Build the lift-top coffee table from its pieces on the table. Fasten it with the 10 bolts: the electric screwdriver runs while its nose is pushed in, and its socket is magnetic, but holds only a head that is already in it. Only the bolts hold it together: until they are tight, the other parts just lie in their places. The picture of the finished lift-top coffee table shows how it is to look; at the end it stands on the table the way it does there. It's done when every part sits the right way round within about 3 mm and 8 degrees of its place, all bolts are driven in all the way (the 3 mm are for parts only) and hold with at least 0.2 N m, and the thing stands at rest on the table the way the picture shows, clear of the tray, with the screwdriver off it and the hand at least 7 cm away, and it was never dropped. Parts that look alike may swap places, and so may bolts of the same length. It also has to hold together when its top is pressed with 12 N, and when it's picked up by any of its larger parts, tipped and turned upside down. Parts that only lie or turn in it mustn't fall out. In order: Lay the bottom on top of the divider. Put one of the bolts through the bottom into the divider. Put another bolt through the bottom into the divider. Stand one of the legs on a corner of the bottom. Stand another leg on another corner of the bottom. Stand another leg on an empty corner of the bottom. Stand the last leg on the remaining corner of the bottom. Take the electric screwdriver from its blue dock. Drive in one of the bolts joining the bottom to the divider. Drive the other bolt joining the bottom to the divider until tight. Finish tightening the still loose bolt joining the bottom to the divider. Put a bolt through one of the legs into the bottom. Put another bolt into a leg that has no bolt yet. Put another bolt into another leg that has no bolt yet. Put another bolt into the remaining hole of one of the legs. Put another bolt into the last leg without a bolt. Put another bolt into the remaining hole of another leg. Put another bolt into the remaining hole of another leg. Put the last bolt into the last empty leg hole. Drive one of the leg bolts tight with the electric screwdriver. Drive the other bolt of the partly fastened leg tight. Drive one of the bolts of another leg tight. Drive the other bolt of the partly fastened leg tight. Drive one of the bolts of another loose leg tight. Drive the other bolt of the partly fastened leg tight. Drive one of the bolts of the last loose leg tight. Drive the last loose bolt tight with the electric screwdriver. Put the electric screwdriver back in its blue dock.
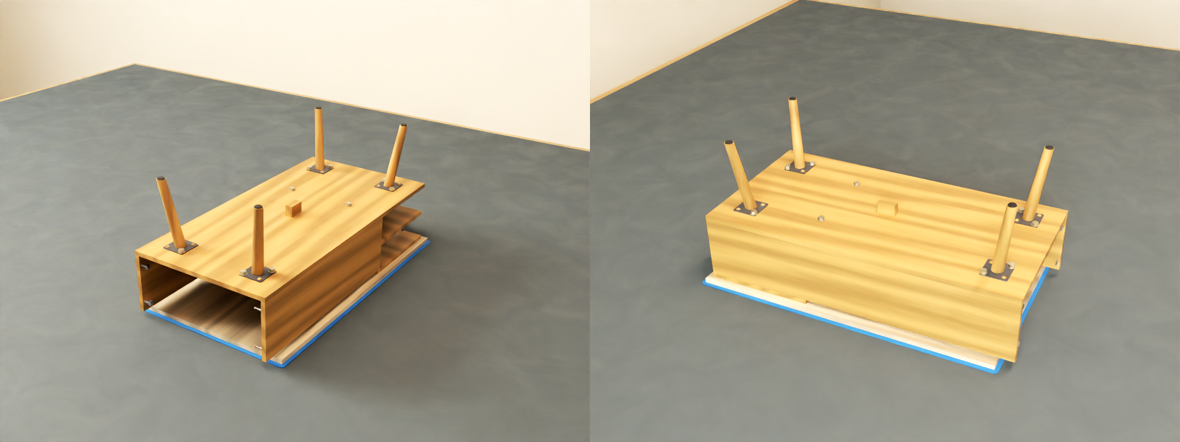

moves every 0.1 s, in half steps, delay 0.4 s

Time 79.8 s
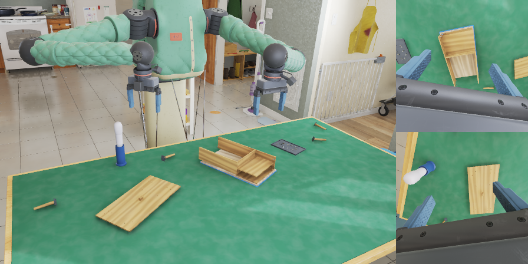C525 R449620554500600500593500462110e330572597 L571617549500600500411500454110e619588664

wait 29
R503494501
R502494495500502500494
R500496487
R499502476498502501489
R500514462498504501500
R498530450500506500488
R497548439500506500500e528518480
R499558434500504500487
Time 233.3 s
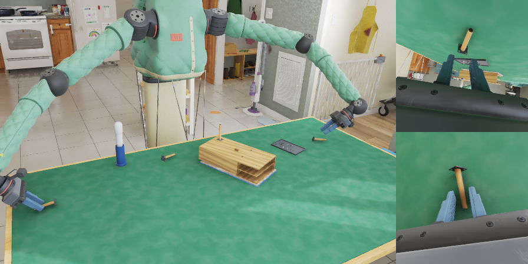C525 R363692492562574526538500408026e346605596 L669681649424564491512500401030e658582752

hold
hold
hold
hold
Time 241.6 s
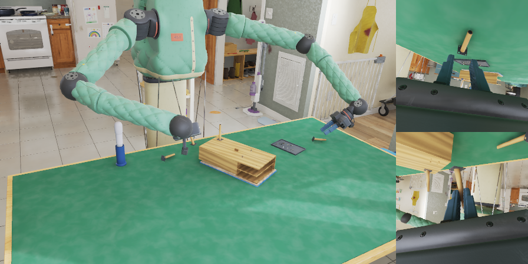C525 R499657579514552584403525501008e377606580 L669682649424564491512500401030e658582752

R521514516
R511512508
R507506505
R502502504
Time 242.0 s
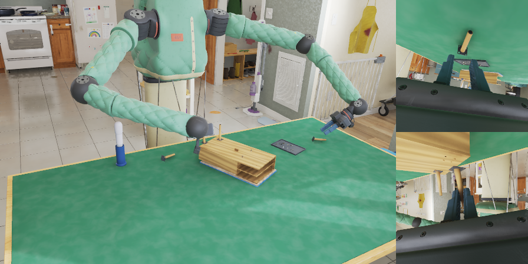C525 R509658585512550586402518504008e384608579 L669682649424564491512500401030e658582752

hold
R498498501
hold
hold
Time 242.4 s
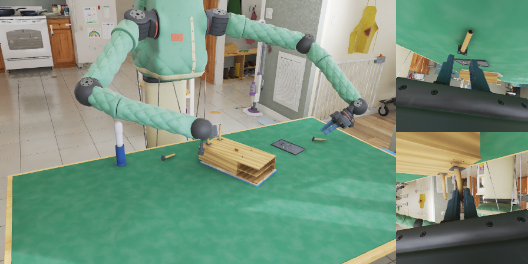C525 R513661587512550586402518504008e387610579 L669682649424564491512500401030e658582752

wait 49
R496500502
R496502500
R496504500
R498504501499498498500
R498506501
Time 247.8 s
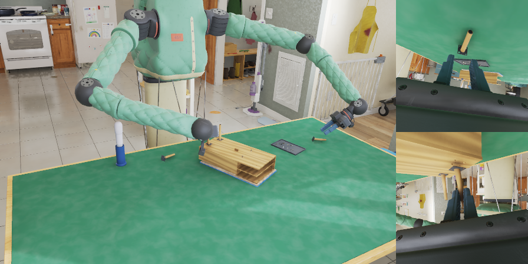C525 R513661587512550586402518504008e387610579 L669682649424564491512500401030e658582752

R496506502
R496504500
hold
hold
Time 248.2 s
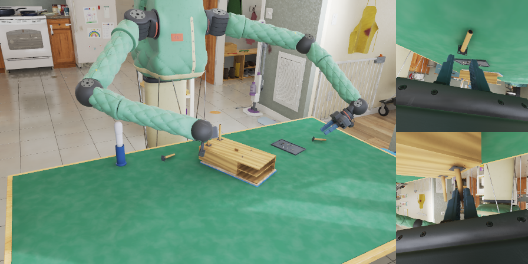C525 R513663587512550586402518503008e388610579 L669682649424564491512500401030e658582752

hold
R498498501
hold
hold
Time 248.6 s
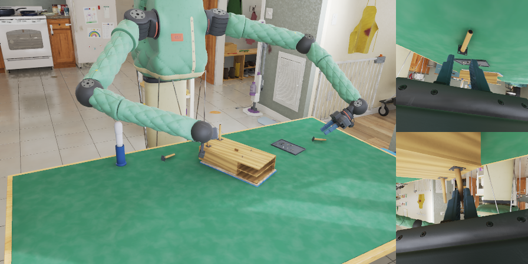C525 R513664587512550586402518503008e388611579 L669682649424564491512500401030e658582752

hold
hold
hold
hold
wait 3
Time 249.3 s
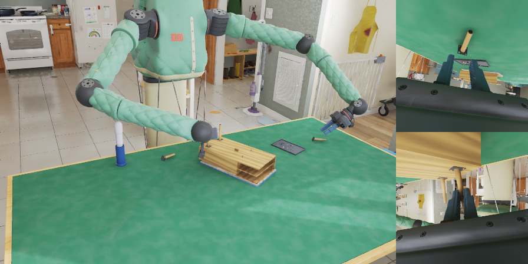C525 R513664587512550586402518503008e388611579 L669682649424564491512500401030e658582752

hold
hold
hold
hold
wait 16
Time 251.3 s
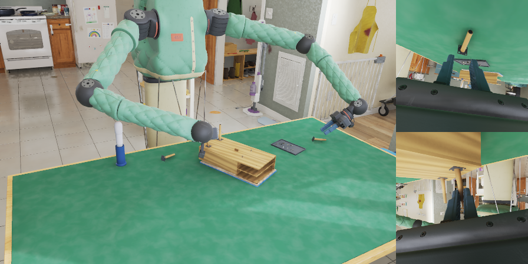C525 R513664587512550586402518503008e388611579 L669682649424564491512500401030e658582752

hold
hold
hold
hold
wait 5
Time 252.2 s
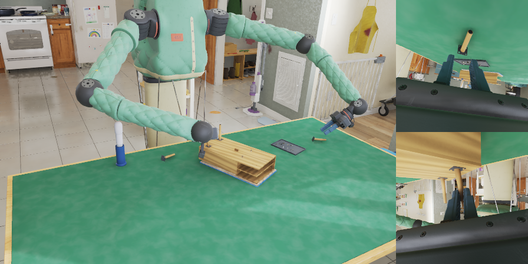C525 R513664587512550586402518503008e388611579 L669682649424564491512500401030e658582752

hold
hold
hold
hold
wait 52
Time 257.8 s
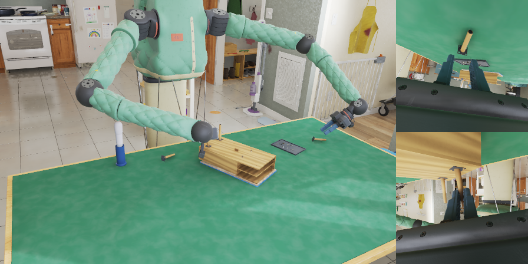C525 R513664587512550586402518503008e388611579 L669682649424564491512500401030e658582752

hold
hold
hold
hold
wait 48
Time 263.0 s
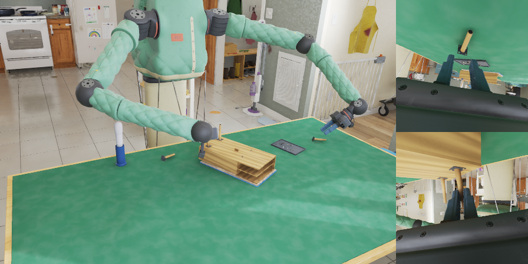C525 R513664587512550586402518503008e388611579 L669682649424564491512500401030e658582752

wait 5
R496498502500500500520
hold
hold
R498498501
R497496499 L496498502
R497492495 L496502502
R496488487 L498510501500500500503
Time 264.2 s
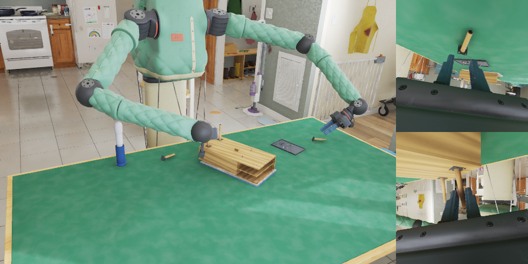C525 R513664587512550586402518503025e388611579 L669682649424564491512500401030e658582752

R492482479 L497520499e493518463
R488476475495500503500 L497526499500500500493
R484472472486502507500 L497528499
R479474479476504514500 L498528501
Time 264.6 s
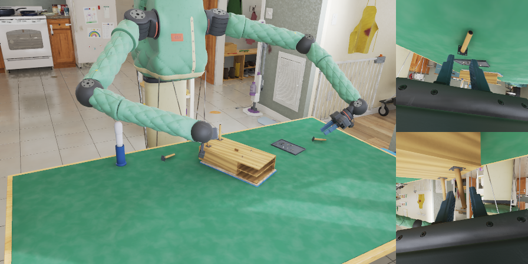C525 R513663587512550586402518503028e388611579 L669682649424564491512500401030e658583752

R469478491461506521500 L498520501
R457490503446506526500 L498512501
R443504512433510532500 L498506501
R435516518425514534500
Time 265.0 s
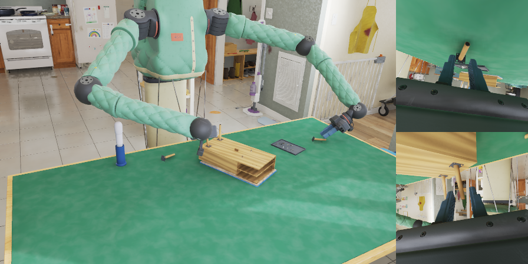C525 R511659580511556582401515503028e386604577 L669689649424564491512500401026e657586748

R429526523419516534500 L498498501
R430532525415516532504
R430538525412518529500
R432540524413518526500
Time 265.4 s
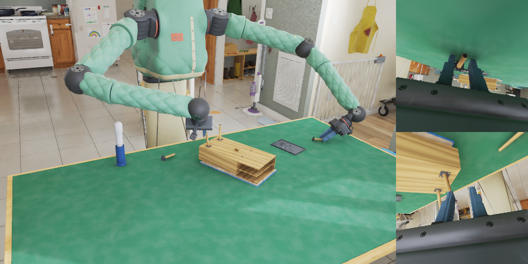C525 R503658581502582558400499506028e379594575 L669692649424564491512500401026e656588747

R432544526414516524500
R439544525418514519500
R448544525425512514500e571526486
R457540521438510510500e576516483
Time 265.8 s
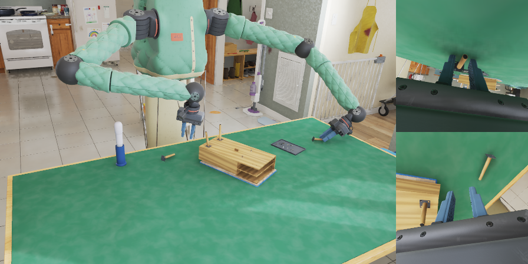C525 R488665586485599501404485524030e373586575 L669692649424564491512500401026e656588747

R468538516455506508500
R475534512472504507503
R486522507486502502500
R491512504494502501500
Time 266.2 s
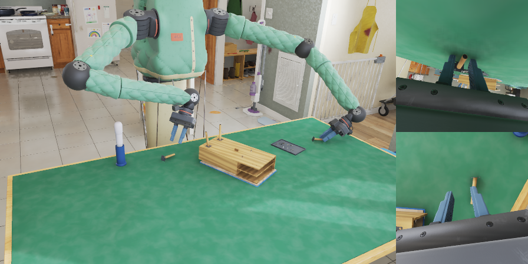C525 R476674590470581449409493542032e381591574 L669692649424564491512500401026e656588746

R496504502498500501495
L496496502500500500474
hold
hold
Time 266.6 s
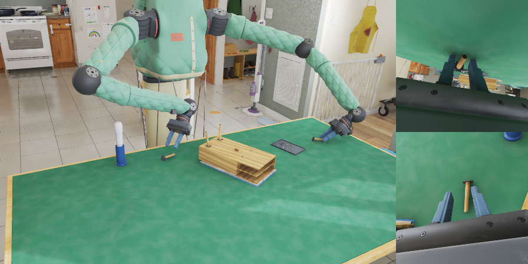C525 R471681593466565432411500546035e389597574 L669692649424564491512500401026e656588746

hold
L498496501
hold
hold
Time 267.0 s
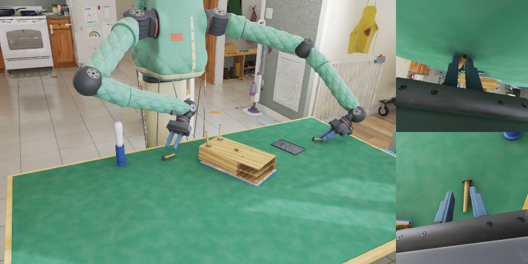C525 R471682593465565432411500546030e389597574 L669692649424564491512500401009e656588746

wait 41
L496490502
L496480500
L494466496495502498500
L489456492489506496500e503486496
L478448482478512495500
L466446470468518493500
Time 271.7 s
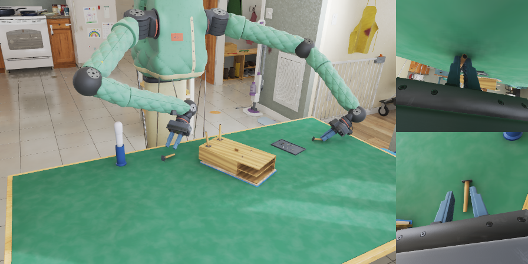C525 R471682593465565432411500546030e389597574 L669692649424564491512500401008e656588747

L452448461456526492500
L441450451446532488500
L429452441439534485500e501498497
L426450434439536483500
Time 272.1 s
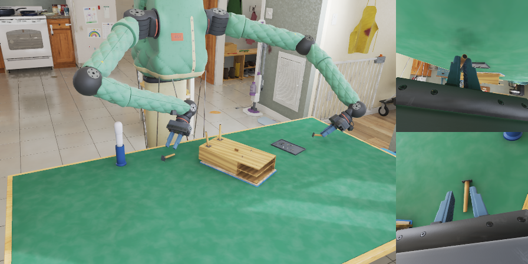C525 R471682593465565432411500546030e389597574 L667684646425565489507491401008e657583750

L422452425438538481500
L415460421437538479500
L411462421436536478500e496518469
L408464424438536477500
